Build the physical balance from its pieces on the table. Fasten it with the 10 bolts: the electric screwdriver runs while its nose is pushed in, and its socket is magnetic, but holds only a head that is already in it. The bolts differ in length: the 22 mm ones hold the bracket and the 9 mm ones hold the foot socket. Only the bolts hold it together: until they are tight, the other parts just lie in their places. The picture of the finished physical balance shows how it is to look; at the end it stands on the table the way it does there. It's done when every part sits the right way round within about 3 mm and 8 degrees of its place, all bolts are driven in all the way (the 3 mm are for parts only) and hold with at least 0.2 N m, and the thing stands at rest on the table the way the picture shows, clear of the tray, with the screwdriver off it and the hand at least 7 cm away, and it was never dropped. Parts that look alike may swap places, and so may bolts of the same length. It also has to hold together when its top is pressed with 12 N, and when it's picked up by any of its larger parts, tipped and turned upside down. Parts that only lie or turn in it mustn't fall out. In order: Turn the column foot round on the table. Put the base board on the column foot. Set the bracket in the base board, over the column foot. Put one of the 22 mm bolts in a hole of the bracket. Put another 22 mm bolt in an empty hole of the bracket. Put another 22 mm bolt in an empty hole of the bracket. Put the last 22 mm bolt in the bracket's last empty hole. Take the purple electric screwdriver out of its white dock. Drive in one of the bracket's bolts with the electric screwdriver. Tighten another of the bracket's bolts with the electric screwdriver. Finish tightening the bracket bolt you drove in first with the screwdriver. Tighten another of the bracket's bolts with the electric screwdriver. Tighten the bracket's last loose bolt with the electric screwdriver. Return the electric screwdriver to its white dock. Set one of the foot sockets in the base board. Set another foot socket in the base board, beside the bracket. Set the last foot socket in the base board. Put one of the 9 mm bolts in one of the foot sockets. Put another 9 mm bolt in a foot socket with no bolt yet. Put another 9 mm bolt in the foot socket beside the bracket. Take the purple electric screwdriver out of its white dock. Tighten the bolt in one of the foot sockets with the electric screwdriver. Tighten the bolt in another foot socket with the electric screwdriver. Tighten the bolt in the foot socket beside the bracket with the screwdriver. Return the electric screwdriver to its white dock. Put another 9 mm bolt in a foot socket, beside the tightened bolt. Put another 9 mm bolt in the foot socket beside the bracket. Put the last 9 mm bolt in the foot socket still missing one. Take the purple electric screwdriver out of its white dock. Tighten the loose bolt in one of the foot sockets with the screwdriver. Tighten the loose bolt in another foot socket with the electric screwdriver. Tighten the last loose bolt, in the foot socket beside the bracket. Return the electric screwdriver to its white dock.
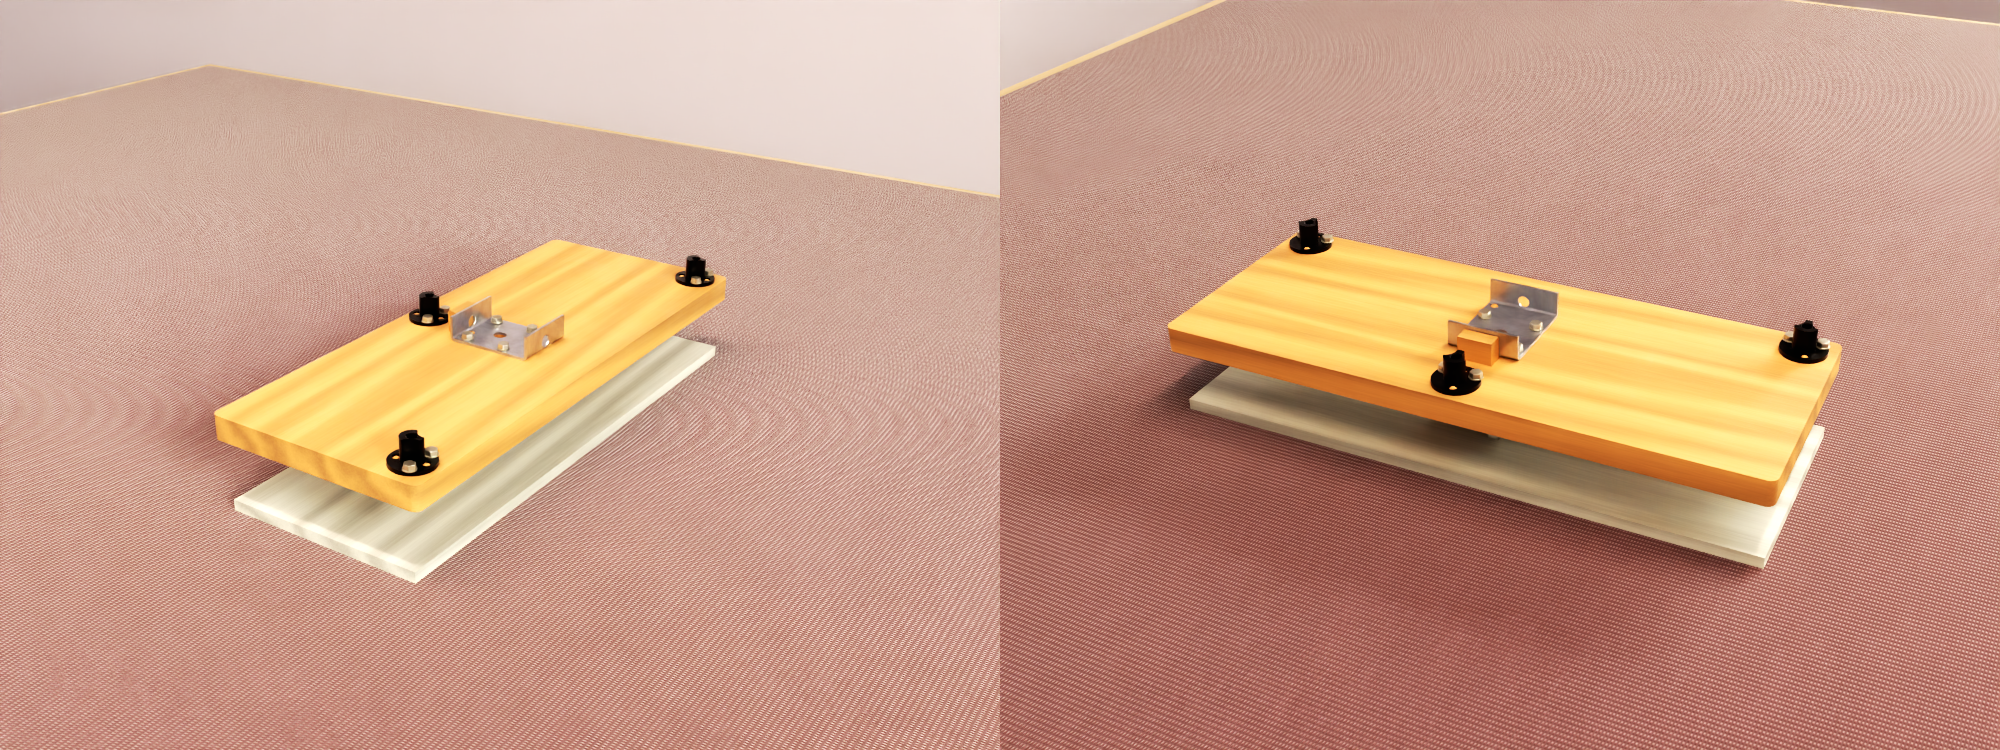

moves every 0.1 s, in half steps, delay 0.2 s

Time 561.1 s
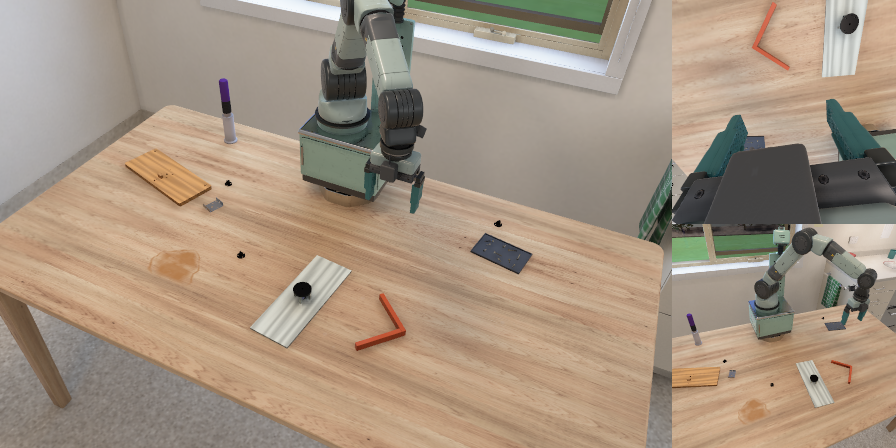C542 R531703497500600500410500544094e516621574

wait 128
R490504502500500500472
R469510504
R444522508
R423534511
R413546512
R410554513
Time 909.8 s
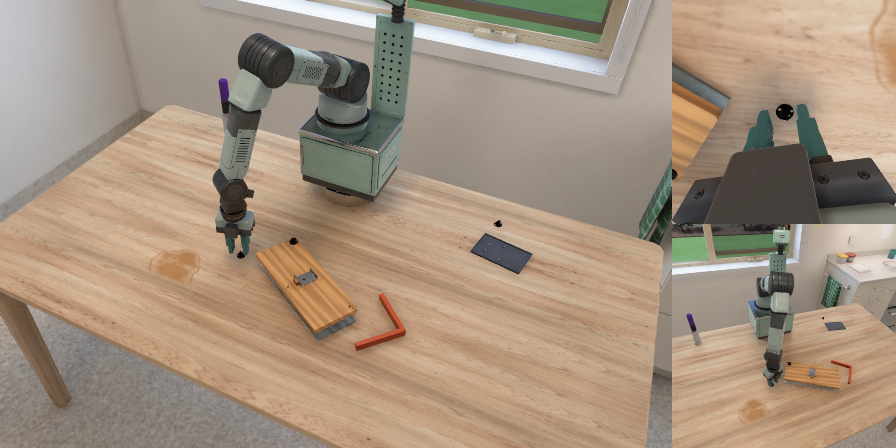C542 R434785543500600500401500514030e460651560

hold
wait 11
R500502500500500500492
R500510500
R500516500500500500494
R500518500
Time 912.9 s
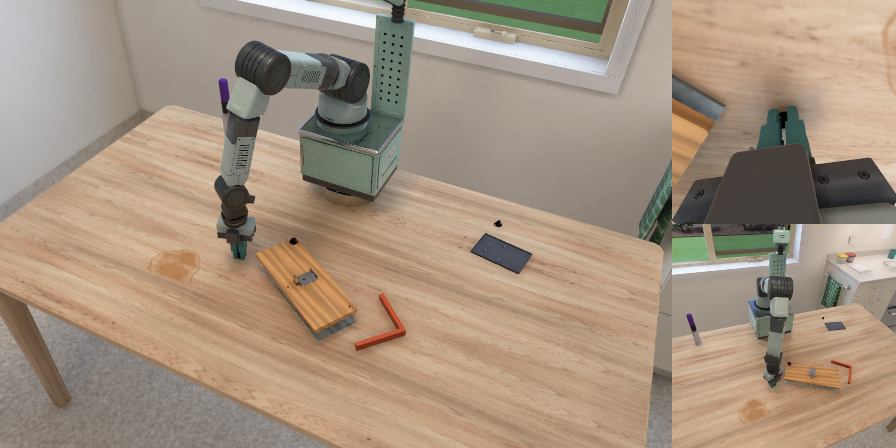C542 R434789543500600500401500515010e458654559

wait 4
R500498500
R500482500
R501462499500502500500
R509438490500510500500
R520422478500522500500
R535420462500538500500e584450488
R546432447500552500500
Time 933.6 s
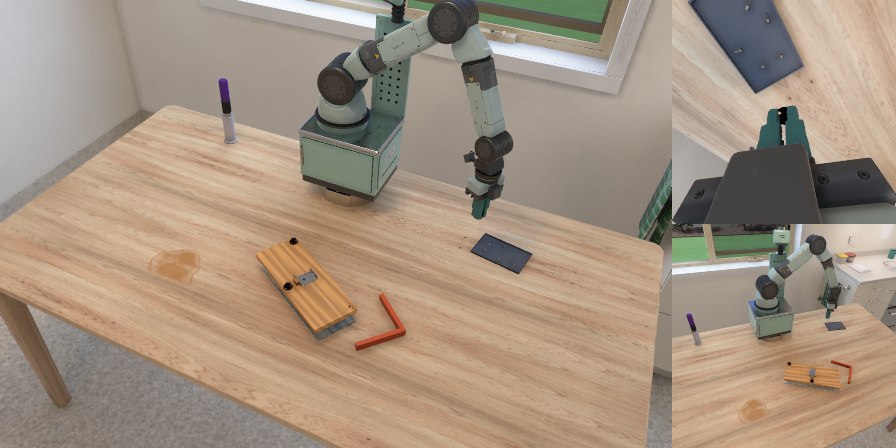C542 R600765560500600500415500448010e571639594

R416482434500560500500
R416486432499562501500
R419490434499560501500e479498473
R422492434500560500500
R419494431500560500500
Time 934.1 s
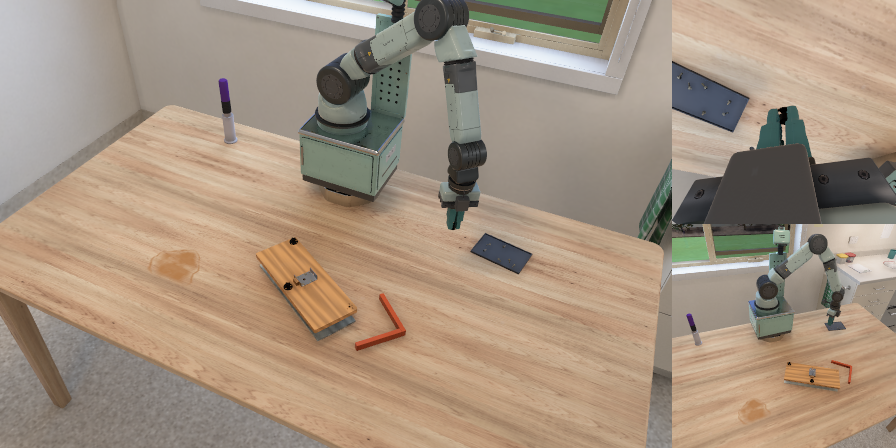C542 R578761543499600500400499499010e562635587

R419498431500558500500
R419500431500558500500
R419502429500558500500
R422504429499556501500e487526458
R422506431499554501500
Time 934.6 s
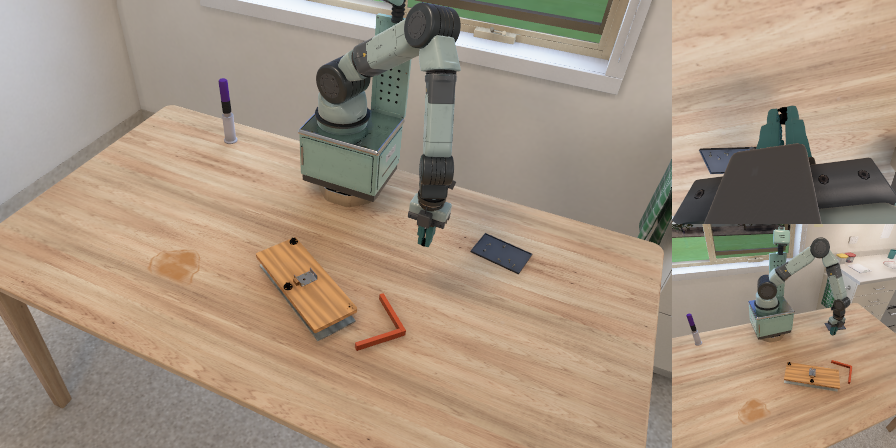C542 R557760525500600501414500551010e555636577

R419506431500554500500
R419508431500552500500
R419512431500550500500
R419516434500548500500
R418518436500548500500
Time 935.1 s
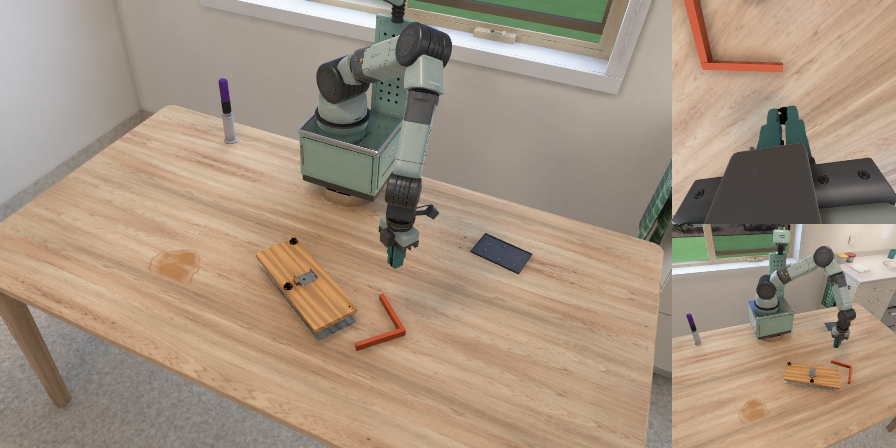C542 R537761507500600501448499585010e550644565

R419520437499544501500e468552452
R421526441499542501500
R431532451499536499500
R450538465499526499500
R469538480500514500500
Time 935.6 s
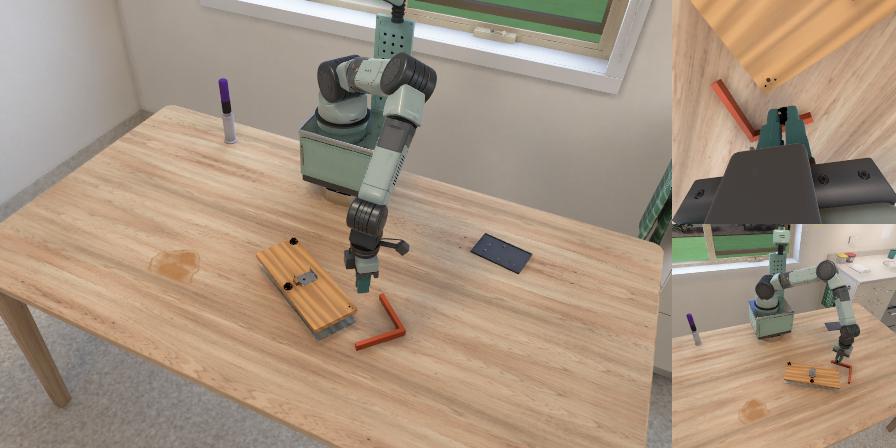C542 R516767491500600501486499599010e541657551

R487532491499506501500
R494524497
hold
hold
hold
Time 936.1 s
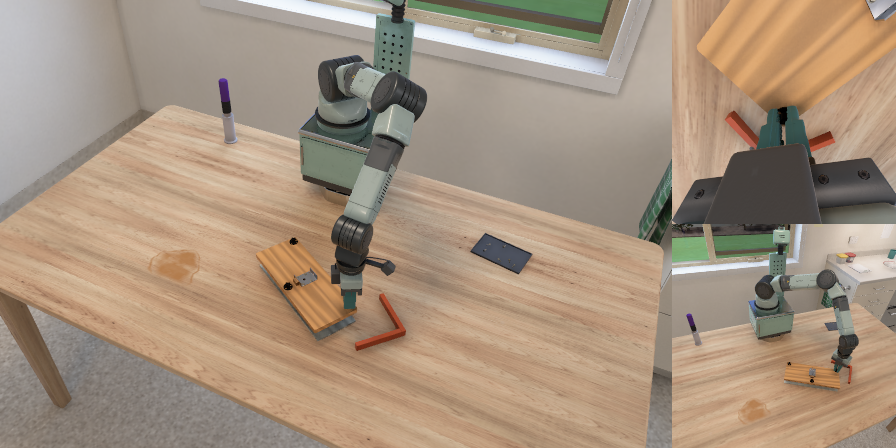C542 R510775487500600501496499600010e536666545

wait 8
R501502499
R500504500
R500506500
R500506500
R500506500
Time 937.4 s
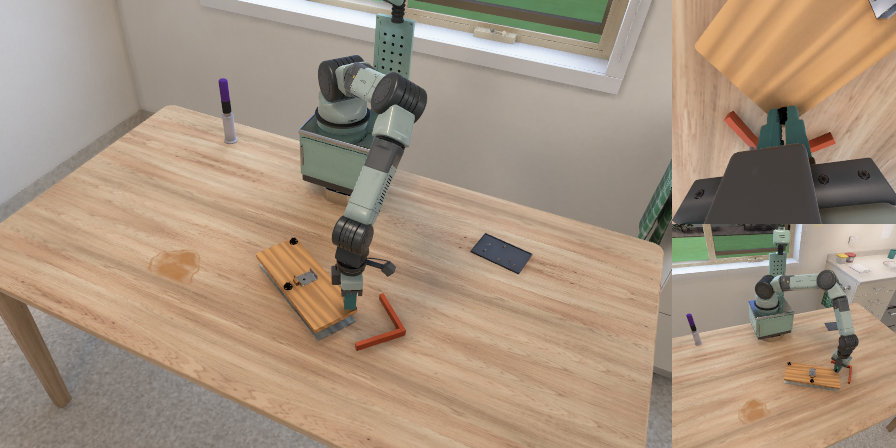C542 R510776487500600500496500600010e536666545

hold
hold
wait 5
R500500500501500499521
hold
R500500500500500500500
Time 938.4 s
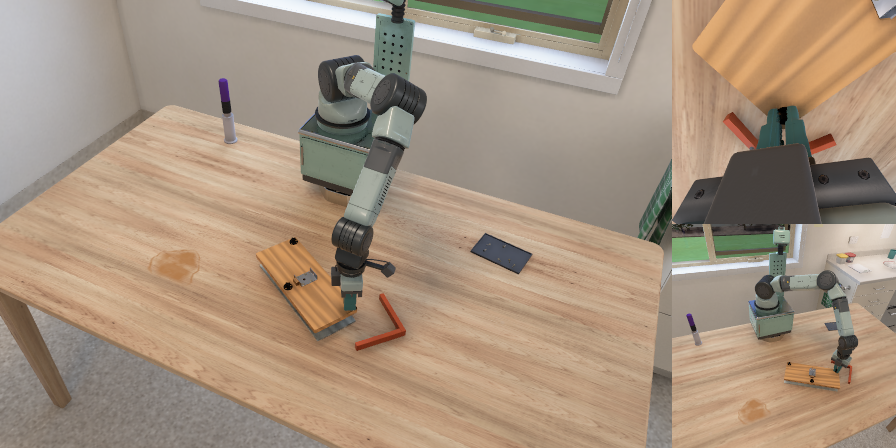C542 R510776487500600500496500600009e536667545

hold
hold
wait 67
R500496500
R500482500
R504466504
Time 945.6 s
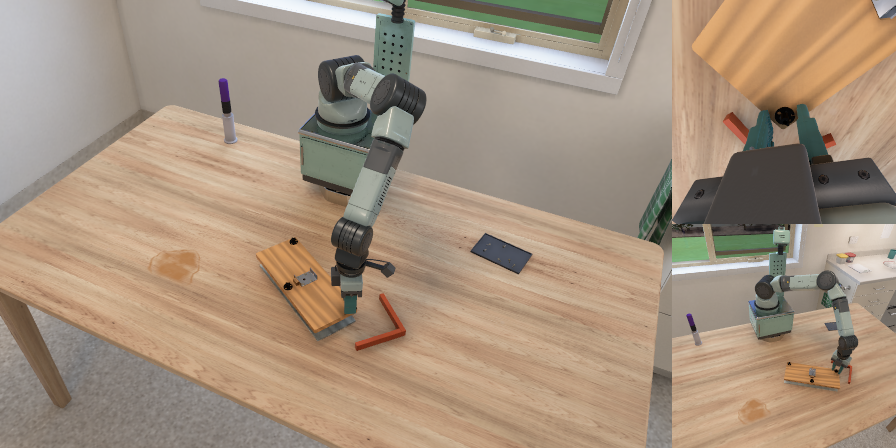C542 R510776487500600501496499600030e536667545

R523450516500496494500e511458521
R544444529501492487503
R563448541503488481500
R577460549503486479496
R586470554503486476500
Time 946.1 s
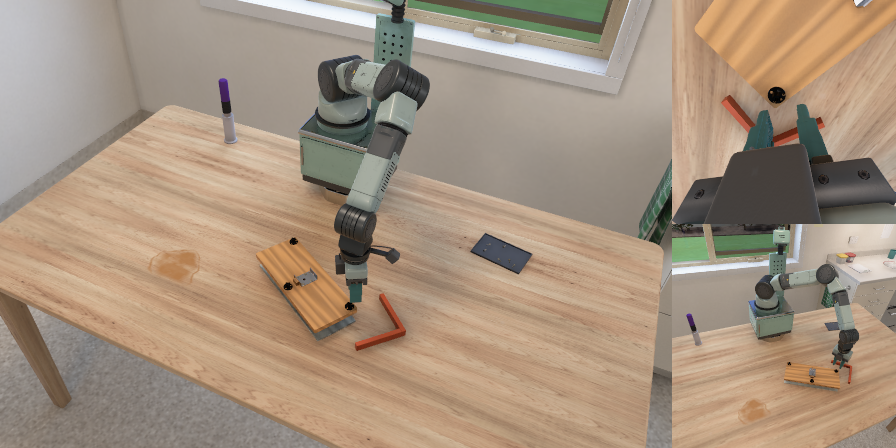C542 R515767490504600501493500600030e537658549

R585478556503486476492
R588484558504484474500e503466524
R589490557506484476500
R587492555506486476500
R585494556507486477500
